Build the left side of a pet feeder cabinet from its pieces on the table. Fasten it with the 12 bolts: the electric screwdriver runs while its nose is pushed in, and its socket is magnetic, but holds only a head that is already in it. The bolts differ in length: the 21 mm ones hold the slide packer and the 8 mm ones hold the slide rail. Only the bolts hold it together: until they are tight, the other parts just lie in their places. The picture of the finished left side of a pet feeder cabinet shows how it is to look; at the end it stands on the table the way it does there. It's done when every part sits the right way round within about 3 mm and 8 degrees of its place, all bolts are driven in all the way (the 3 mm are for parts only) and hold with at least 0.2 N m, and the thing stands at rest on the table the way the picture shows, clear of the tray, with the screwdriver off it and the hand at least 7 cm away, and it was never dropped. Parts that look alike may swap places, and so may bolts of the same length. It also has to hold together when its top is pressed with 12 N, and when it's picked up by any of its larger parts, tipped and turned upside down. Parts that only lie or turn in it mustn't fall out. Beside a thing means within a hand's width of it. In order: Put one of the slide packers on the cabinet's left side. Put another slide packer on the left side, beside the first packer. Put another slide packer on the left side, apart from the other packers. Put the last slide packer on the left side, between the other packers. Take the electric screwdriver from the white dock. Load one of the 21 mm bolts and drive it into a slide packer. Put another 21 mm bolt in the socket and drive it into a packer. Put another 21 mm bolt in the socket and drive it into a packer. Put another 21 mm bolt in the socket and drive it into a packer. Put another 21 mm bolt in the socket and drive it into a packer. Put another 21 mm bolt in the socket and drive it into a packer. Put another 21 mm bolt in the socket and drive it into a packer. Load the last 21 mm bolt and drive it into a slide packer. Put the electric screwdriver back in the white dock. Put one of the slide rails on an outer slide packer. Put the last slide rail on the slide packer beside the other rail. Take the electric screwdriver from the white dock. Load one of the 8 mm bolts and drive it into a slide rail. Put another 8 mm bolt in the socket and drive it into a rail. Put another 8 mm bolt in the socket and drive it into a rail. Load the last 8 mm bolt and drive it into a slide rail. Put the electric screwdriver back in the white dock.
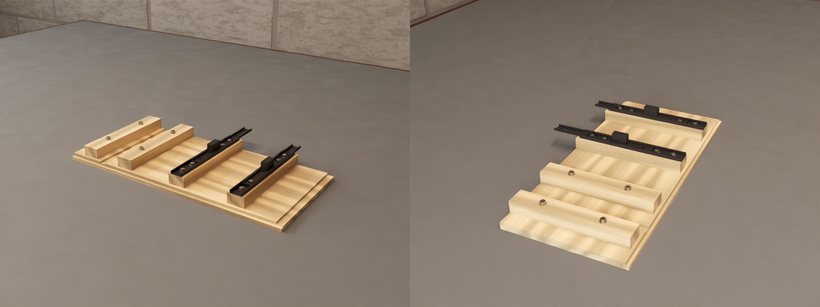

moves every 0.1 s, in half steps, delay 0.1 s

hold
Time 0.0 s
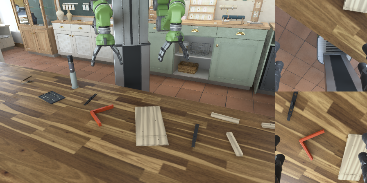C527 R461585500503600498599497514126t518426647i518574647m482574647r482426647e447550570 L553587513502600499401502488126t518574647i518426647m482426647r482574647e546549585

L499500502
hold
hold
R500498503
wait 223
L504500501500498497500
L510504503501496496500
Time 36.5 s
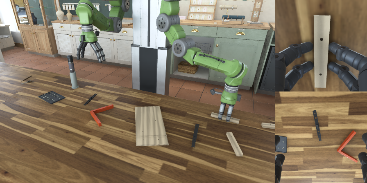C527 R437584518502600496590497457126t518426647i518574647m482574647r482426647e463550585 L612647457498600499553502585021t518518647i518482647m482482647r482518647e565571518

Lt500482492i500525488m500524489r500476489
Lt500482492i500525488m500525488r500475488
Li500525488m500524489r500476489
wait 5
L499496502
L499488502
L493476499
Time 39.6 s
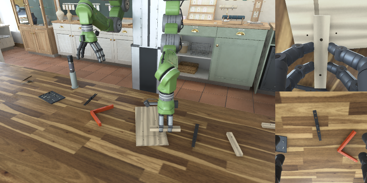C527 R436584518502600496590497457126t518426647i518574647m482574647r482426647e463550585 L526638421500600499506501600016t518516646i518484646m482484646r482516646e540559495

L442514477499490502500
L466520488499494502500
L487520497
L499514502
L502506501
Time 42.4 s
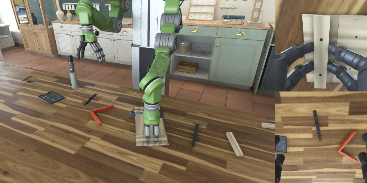C527 R436584518502600496590497457126t518426647i518574647m482574647r482426647e463550585 L516645417500600499500501600016t518516646i518484646m482484646r482516646e536558488

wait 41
Lt500489496i500517494m500516494r500484494
Lt500497499i500504499m500504499r500496499
Lt500501500i500499500m500499500r500501500
Lt500501500i500499500m500499500r500501500
Lt500502500i500499500m500498500r500501500
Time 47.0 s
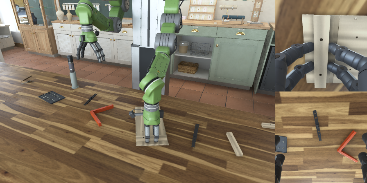C527 R436584518502600496590497457126t518426647i518574647m482574647r482426647e463550585 L516645417500600499500501600020t518518646i518482646m482482646r482518646e536558488

Lt500502500i500498500m500498500r500502500
Lt500505500i500494500m500495500r500505500
Lt500505500i500493500r500506500
Li500492500m500496500
Lt500502500m500497500
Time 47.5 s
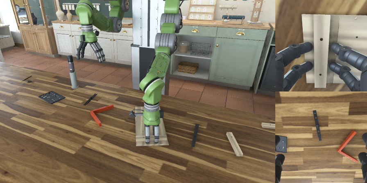C527 R436584518502600496590497457126t518426647i518574647m482574647r482426647e463550585 L516645417500600499500501600030t518523646i518477646m482478646r482523646e536558489

Li500495500
L499490502i500497501
L502478501500498500500
L506464502500496500500i500502500e505502509
L520458503500488500500t500505500i500498500m500495500r500505500
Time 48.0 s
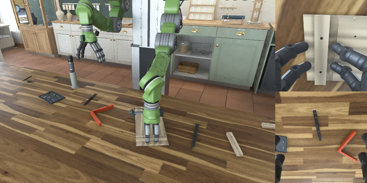C527 R436584518502600496590497457126t518426647i518574647m482574647r482426647e463550585 L516643417500600499499501600037t518524646i518472647m482476646r482525646e536558489

L543464503500474500500t500506500
L569474503500458500500
L592484504500444500500r500502500
L606490505498436499500
L610492506500434497500
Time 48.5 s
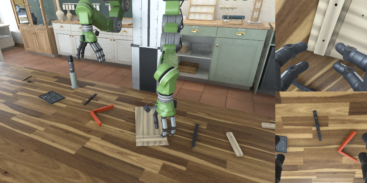C527 R436584518502600496590497457126t518426647i518574647m482574647r482426647e463550585 L535635417500600498461502592044t518530646i518470646m482471646r482529646e545558494

L610492506501434498500
L609492504500434500500
L609492504498434499500
L607490506498434499500
L606488505500434500500
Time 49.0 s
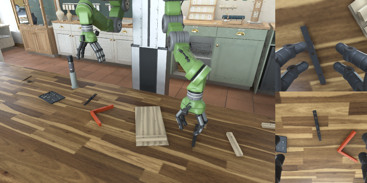C527 R436584518502600496590497457126t518426647i518574647m482574647r482426647e463550585 L561634419501600498419502559044t518530646i518470646m482471646r482530646e553557495

L600490505501438498500
L590492502500444497500
L567496505500458497500
L543496503498472499500
L520496503
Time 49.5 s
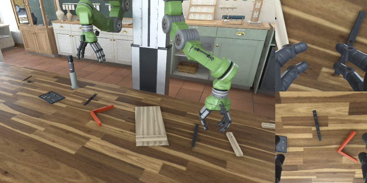C527 R437584518502600496590497457126t518426647i518574647m482574647r482426647e463550585 L584632420502600499401502515044t518530646i518470646m482471646r482530646e562554493

hold
hold
L498498503500500500500
hold
L499498502 B500507500
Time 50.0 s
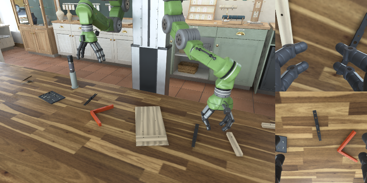C527 R437584518502600496590497457126t518426647i518574647m482574647r482426647e463550585 L585632420502600499401502511044t518530646i518470646m482471646r482530646e563554493

B500520499
B500534499
B499543499
B499544499
B499536499
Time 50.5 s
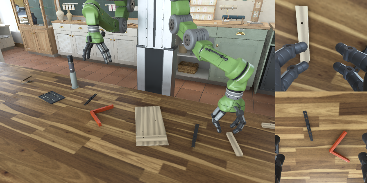C527 R449585513502600496590497457126t518426647i518574647m482574647r482426647e474550580 L597632414502600499401502512044t518530646i518470646m482471646r482530646e574554488

B500522500
hold
hold
hold
hold
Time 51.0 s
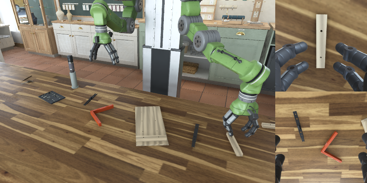C527 R454585510502600496590496457126t518426647i518574647m482574647r482426647e483550576 L603631411503600499401503512044t518530646i518470646m482471646r482530646e582554484

hold
hold
hold
hold
hold
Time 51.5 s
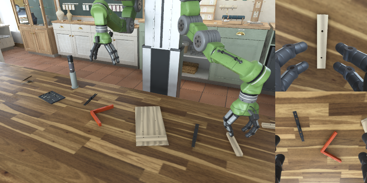C527 R457584509501600496590497457126t518426647i518574647m482574647r482426647e483550576 L605633410502600499401502512044t518530646i518470646m482471646r482530646e583554484

hold
hold
L502506501
L503516502
L503520502
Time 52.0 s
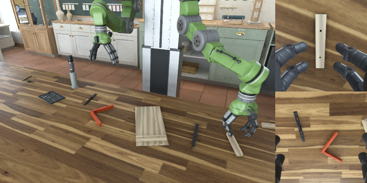C527 R456584509502600496590497457126t518426647i518574647m482574647r482426647e483550576 L604634411502600499401502512044t518530646i518470646m482471646r482530646e583554483

L500520503
L498514503498500499500
L498506503
hold
hold
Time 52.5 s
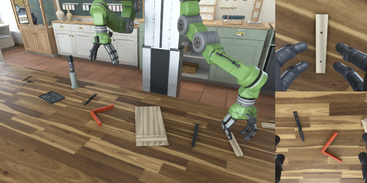C527 R456584509502600496590497457126t518426647i518574647m482574647r482426647e483550576 L605637411502600499401503512044t518530646i518470646m482471646r482530646e583556483

hold
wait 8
L499502502
L499508502
L499518502
L499528502
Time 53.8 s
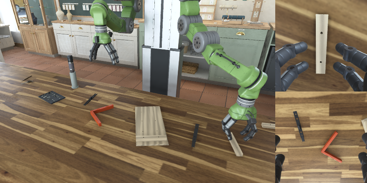C527 R456584509502600496590497457126t518426647i518574647m482574647r482426647e483550576 L605639411502600499401503512044t518530646i518470646m482471646r482530646e583556483

L497532500
L497532500
L499524502
L500516503
L500508503
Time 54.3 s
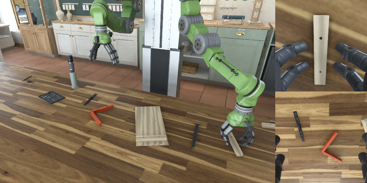C527 R456584509502600496590497457126t518426647i518574647m482574647r482426647e483550576 L604646410502600499401502512044t518530646i518470646m482471646r482530646e583558481

hold
hold
Lt500498500i500502500m500501500r500498500
Lt500493500i500508500m500507500r500493500
Lt500489500i500512500m500511500r500488500
L499498502t500489500i500512500m500511500r500488500
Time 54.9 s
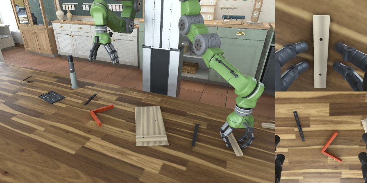C527 R456584509502600496590497457126t518426647i518574647m482574647r482426647e483550576 L604647410502600499401503512039t518528646i518472646m482472646r482527646e583558481

Lt500499500i500502500m500502500r500498500
Lt500493498i500510497m500510497r500490497
Lt500487495i500519492m500519493r500481492
Lt500481492i500526488m500525489r500474488
Lt500483493i500524489r500476489
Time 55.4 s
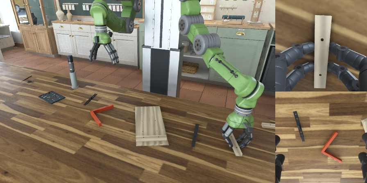C527 R456584509502600496590497457126t518426647i518574647m482574647r482426647e483550576 L604647410502600499401503512017t518517646i518484645m482484645r482516646e583558481

hold
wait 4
L499496502
L499488502
L495478503500502500500
L485470506500506500500
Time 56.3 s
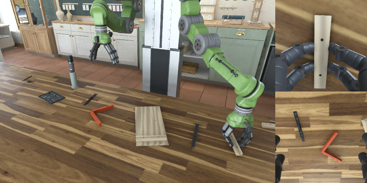C527 R456584509502600496590497457126t518426647i518574647m482574647r482426647e483550576 L604646410502600499401503512016t518516645i518484645m482484645r482516645e583558481

L467470512500514500500
L444476517500528500500
L420484524502538501500
L406490525502544501500
L401492526500548500500
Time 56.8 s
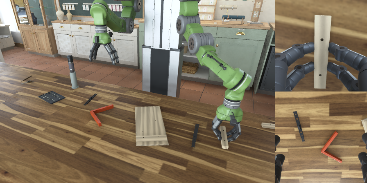C527 R456584509502600496590497457126t518426647i518574647m482574647r482426647e483550576 L588640414502600498407503537016t518516645i518484645m482484645r482516645e576559489

L399494527500548500500
L399496527502548501500
L399496527502548501500
L398494526502548501500
L398494526502548501500e472510519
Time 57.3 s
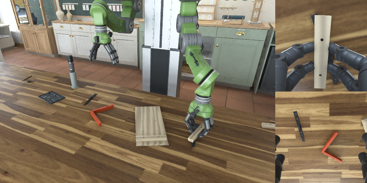C527 R456584509502600496590497457126t518426647i518574647m482574647r482426647e483550576 L562639420502600497431503573016t518516645i518484645m482484645r482516645e567560497

L401496526500548503500
L401498529500548503500
L401494526499548502500
L399492527500548500500
L402494527500548500500
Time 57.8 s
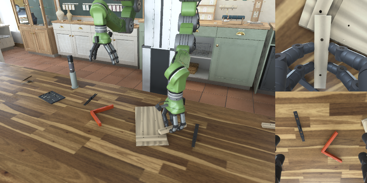C527 R456584509502600496590497457126t518426647i518574647m482574647r482426647e483550576 L538638426500600497464503593016t518516645i518484645m482484645r482516645e562562500

L406498525502544501500
L416502523502540501500
L438514517502530501500
L462520513500518503500
L482522506500508503500
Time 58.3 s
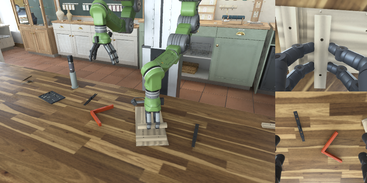C527 R456584509502600496590497457126t518426647i518574647m482574647r482426647e483550576 L516640431500600498499502600016t518516645i518484645m482484645r482516645e553562499

L496516505
L502508501
hold
hold
hold
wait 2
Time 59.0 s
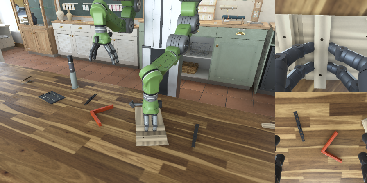C527 R456584509502600496590497457126t518426647i518574647m482574647r482426647e483550576 L516643431499600498500502600016t518516645i518484645m482484645r482516645e553562498

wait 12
L502500501
L502504501
L502508501498498499500
L502510501
L502510501500498500500
L502508501
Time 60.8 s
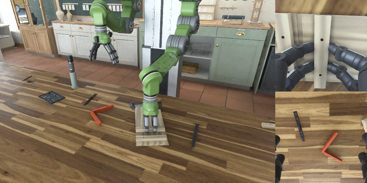C527 R456584509502600496590497457126t518426647i518574647m482574647r482426647e483550576 L516645431500600497499503600016t518516645i518484645m482484645r482516645e553563498

hold
hold
hold
hold
hold
hold
hold
Lm500524489
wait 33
Li500523490
hold
hold
Lt500486494i500521491m500522491r500479491
Lt500494498i500510497m500510497r500490497
Lt500501500i500500501m500500501r500500501
Li500499500m500499500r500501500
Lt500503500i500497500m500497500r500503500
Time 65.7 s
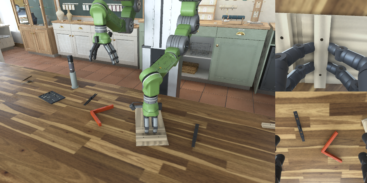C527 R456584509502600496590497457126t518426647i518574647m482574647r482426647e483550576 L516645431499600498498502600015t518516645i518485646m482484646r482515646e553563498

Lt500504501i500496500m500496500r500504500
Lt500505500i500495500m500495500r500505500
Lt500503500i500495500m500497500
hold
hold
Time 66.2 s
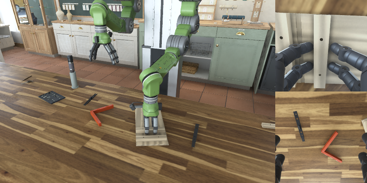C527 R456584509502600496590497457126t518426647i518574647m482574647r482426647e483550576 L516646431499600498498502600027t518521645i518478646m482479646r482521646e553563498

hold
L500494500
L502486501t500501500m500499500r500502500
L504472501t500502501i500499501m500498501
L509462502t500503501i500498501m500497501r500503501
L528462504500502500500t500507501i500493501m500492501r500507501
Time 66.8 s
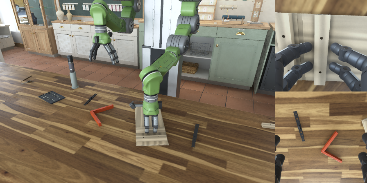C527 R456584509502600496590497457126t518426647i518574647m482574647r482426647e483550576 L516642431499600497498503600030t518523646i518477646m482478646r482522646e554562499

L550470504t500507500i500493500
L576480504500504500500t500505500r500505500
L593488505500506500500r500503500
L603494505501506498500i500499500
L606496505501506498500
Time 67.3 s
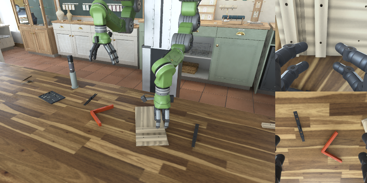C527 R456584509502600496590497457126t518426647i518574647m482574647r482426647e483550576 L530636432498600497501503600044t518530646i518470646m482471647r482529647e560562504

L606496505501506498500
L606496505501506498500
L606496505498506499500
L607496506498506499500e520512516
L607496506500506497500
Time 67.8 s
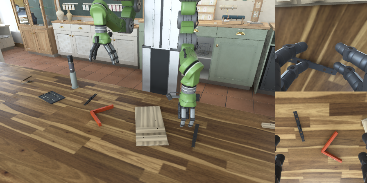C527 R456584509502600496590497457126t518426647i518574647m482574647r482426647e483550575 L560635433498600497507503600044t518530646i518470646m482471647r482530647e569564511

L606494505500506497500
L605496506501506498500
L606496505501506498500
L606494505500506497500
L606494505498506499500
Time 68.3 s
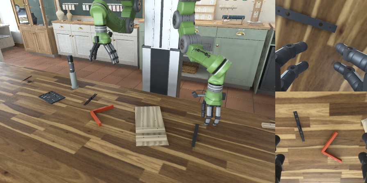C527 R456584509502600496590497457126t518426647i518574647m482574647r482426647e483550576 L588634434498600498513502599044t518530646i518470646m482471647r482530647e574565510

L606494505498506499500
L606496505501506498500
L606496505501506498500
L603496505500506497500
L603494505500506497500
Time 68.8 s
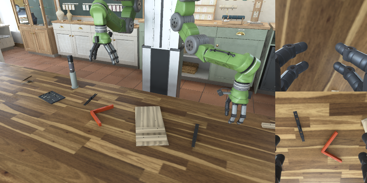C527 R456584509502600496590497457126t518426647i518574647m482574647r482426647e483550576 L612633435497600498518503598044t518530646i518470646m482471647r482530647e580564506

L604492503500506497500
L603494505498506499500
L596496504498506499500
L576496504
L554494502500502497500
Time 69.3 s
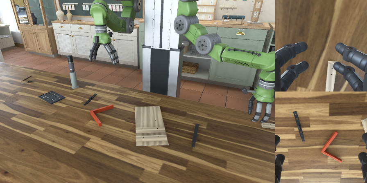C527 R456584509502600496590497457126t518426647i518574647m482574647r482426647e483550576 L641633435497600497524503597044t518530646i518470646m482471647r482530647e595561497

L529496502
hold
hold
L499498502
hold
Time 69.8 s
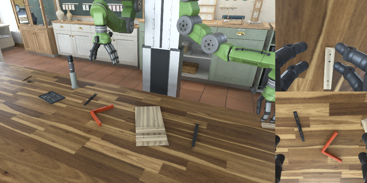C527 R456584509502600496590497457126t518426647i518574647m482574647r482426647e483550576 L646632436498600497524503597044t518530646i518470646m482471647r482530647e597560496

B498503500
B493513500
B486527500
B480537500
B478539500
